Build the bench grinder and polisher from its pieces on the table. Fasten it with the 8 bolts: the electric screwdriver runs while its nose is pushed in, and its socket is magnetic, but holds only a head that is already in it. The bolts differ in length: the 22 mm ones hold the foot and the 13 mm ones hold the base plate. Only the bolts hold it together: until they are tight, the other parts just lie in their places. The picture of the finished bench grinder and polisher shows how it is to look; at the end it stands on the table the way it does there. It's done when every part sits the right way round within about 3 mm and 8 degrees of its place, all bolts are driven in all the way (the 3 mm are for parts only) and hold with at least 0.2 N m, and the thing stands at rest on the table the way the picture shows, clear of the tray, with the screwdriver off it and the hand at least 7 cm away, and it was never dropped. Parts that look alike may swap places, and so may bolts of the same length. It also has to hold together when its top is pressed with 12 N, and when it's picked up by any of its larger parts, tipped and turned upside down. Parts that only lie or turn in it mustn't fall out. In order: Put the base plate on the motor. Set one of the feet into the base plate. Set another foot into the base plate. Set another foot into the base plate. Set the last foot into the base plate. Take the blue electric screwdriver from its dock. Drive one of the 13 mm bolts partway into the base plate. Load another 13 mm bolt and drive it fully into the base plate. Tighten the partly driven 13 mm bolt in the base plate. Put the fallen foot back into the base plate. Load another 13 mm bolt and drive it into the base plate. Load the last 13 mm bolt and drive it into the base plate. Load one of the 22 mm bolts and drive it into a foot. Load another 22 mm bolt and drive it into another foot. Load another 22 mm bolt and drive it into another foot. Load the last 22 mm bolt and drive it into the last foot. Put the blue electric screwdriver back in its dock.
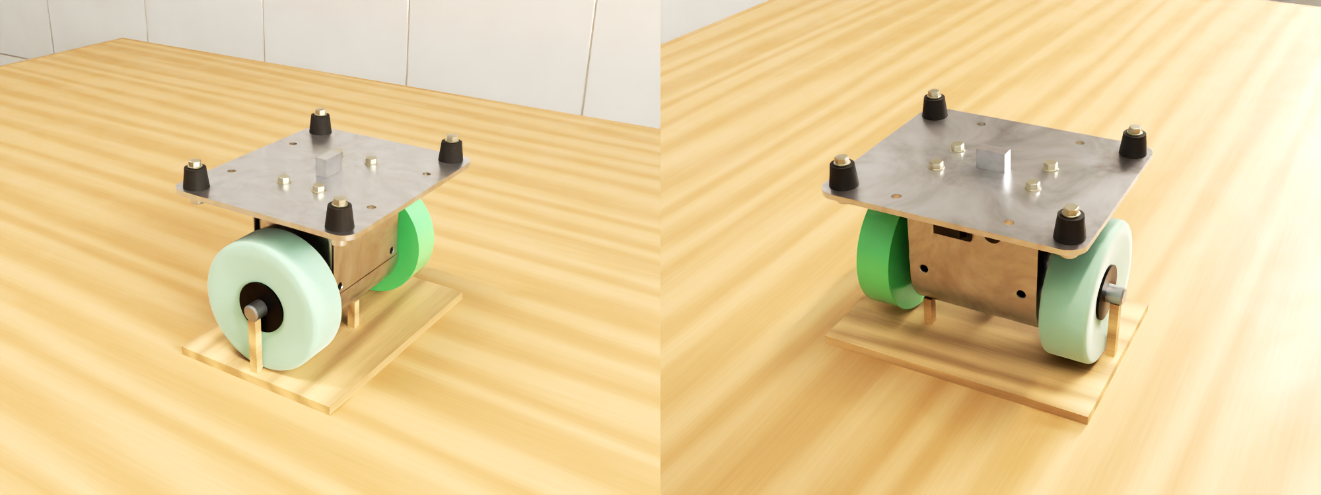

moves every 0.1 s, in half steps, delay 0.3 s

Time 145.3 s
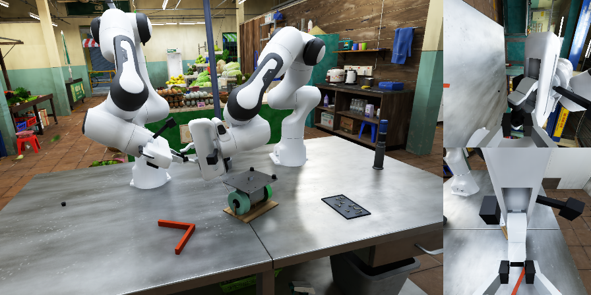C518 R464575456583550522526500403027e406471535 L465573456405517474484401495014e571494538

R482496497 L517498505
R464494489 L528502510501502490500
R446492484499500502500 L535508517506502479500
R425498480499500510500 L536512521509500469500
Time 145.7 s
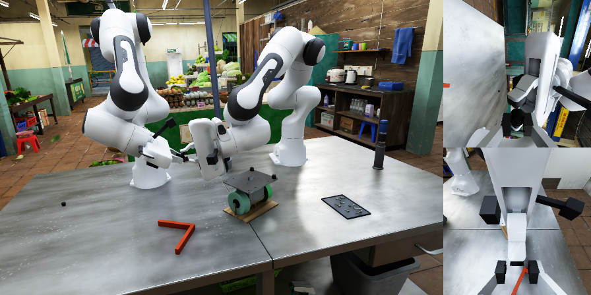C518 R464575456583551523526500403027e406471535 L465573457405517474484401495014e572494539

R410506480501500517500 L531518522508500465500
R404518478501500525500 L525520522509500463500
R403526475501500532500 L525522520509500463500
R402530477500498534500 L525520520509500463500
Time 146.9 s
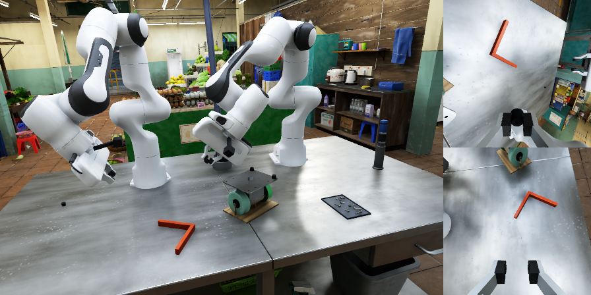C518 R411585445550584521522511403027e405472530 L484582468437576483427435480014e567482555

R400532520496502536500 L527520523508500465500
R402532527496502536500 L527518521511500464500
R405534530495502538500 L527518521511500464500
R407534539495502538500 L527524521510500465500
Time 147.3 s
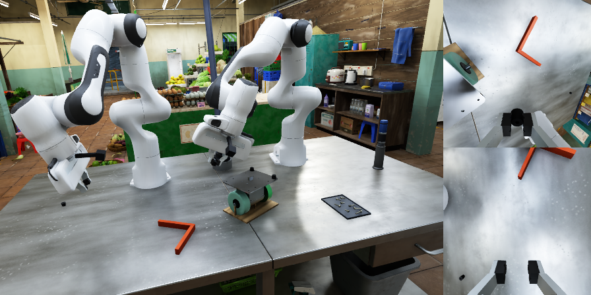C518 R389591447528594519517515403027e404473529 L489587473460591488412458476014e564481560

R411532547493502538500 L527536523510502465500
R417532555493502538500 L524548518507500471500
R421532562493502538500 L516556509503500482500
R430532567491502537500 L507550504502500492500
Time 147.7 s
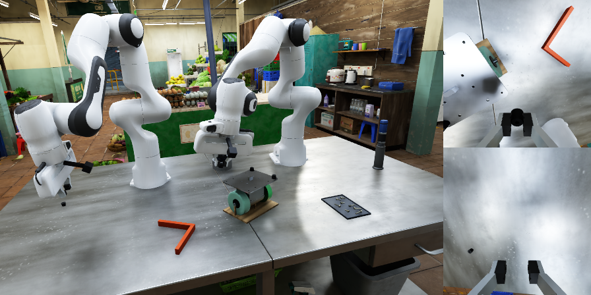C518 R368598453503599516511515402027e401473530 L495591478485599495405485474014e562481561

R439532572492502535500 L501534502
R449530575492502533500 L499514502
R454528576491502531500
R461526576491500529500
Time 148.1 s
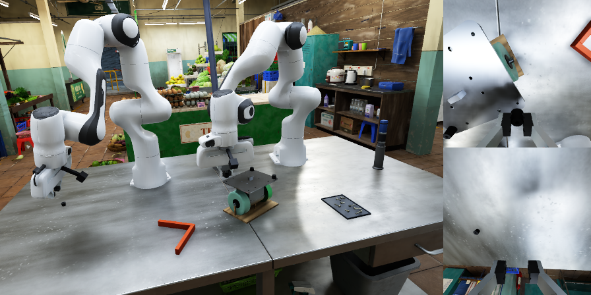C518 R351605466477597510506512401027e398472533 L499602480500600500404500474014e558484557

R463524577494500527500
R463526575495502525500
R464534571495502525500e491512453
R466544565495500524500e485520439
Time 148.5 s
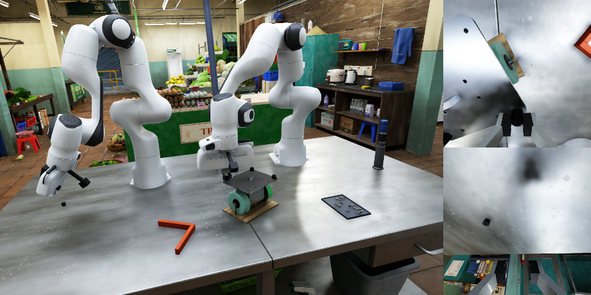C518 R341610482455589505502506400027e395473533 L499604480500600499404500474014e558485556

R476554547497500518500
R486560525499500510500
R495550509501500504500
R499534502
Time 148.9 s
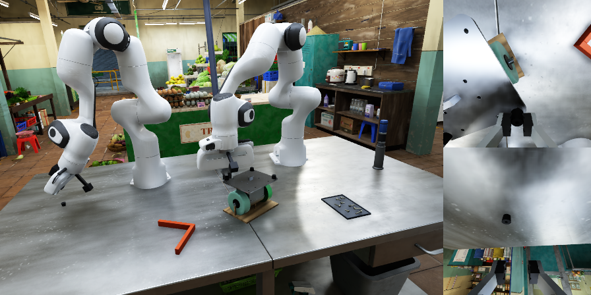C518 R334617497439579500500501400027e393476525 L499604480500600499404500474014e558485556

R501516498
hold
hold
hold
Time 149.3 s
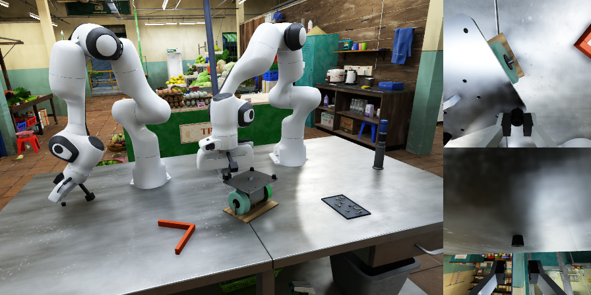C518 R332628501436577500500500400027e390483510 L499604480500600499404500474014e558485556

hold
R498500499
hold
hold
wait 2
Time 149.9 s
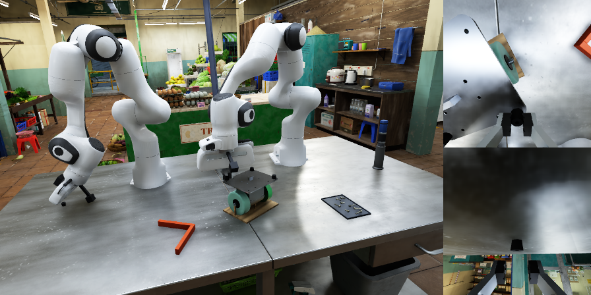C518 R332628500436577500500500400027e390483509 L499604480500600499404500474014e558485556

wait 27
R500502500 L499502498
R502506501 L499504498
R502508501 L499506498
R500512500 L501506498
R500514500 L501506498
R500512500
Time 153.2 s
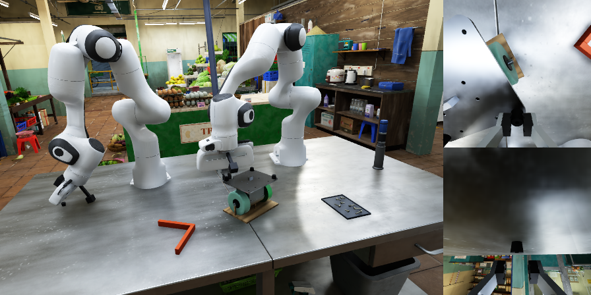C518 R332629500436577500500500400027e389484508 L499604480500600499404500474014e557485556

R500508500 L500502500
R500506500
R500504500
hold
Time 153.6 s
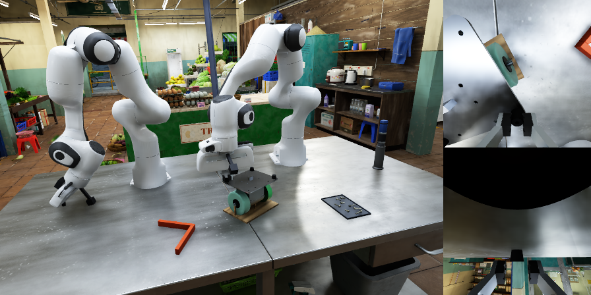C518 R332632500436576500500500400027e389486505 L499605480500600499404500474014e557485555

hold
R500500500500500500473
hold
hold
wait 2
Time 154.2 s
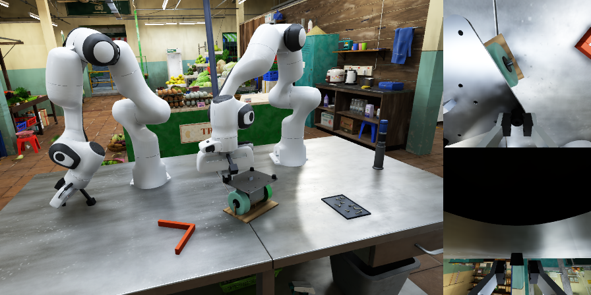C518 R332632500436577500500500400027e388486504 L499605480500600499404500474014e557485555

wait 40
L500500500500500500514
L500500500500500500513
hold
hold
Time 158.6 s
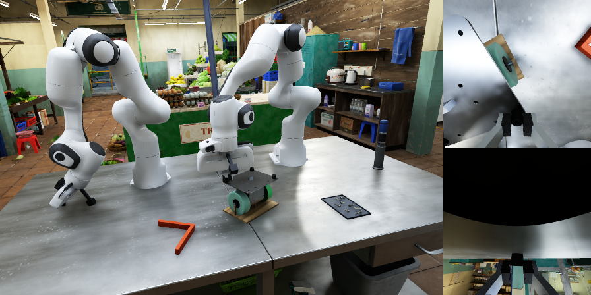C518 R332632500436577500500500400015e388486504 L499605480500600499404500474014e557485555

R500496500 L500494500
R500486500 L499486502
R501468498 L498468499499500502500
R503448497499500498500 L495448494502502507500
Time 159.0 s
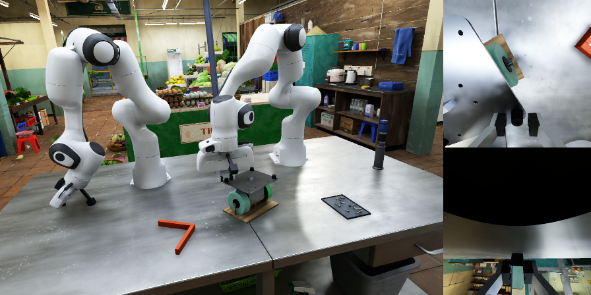C518 R332632500436577500500500400015e388486504 L499605480500600499404500474027e557485555

R507438483500502492500 L487436486502502513500
R514438460501504484500 L480442477504502522500
R520446441501504477500 L474452474506502529500
R521460435497502474500 L477462472506502529500
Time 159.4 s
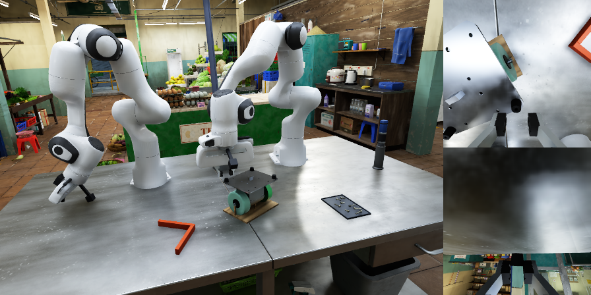C518 R332626500436577500501500400015e390481512 L498599479498600500403498474027e559483558

R524474434497502474500 L476468474505502526500
R523482436499502475500 L478474475505502526500
R525486438499502475500 L478474477505502526500
R526486439499502477500 L480476477505502526500
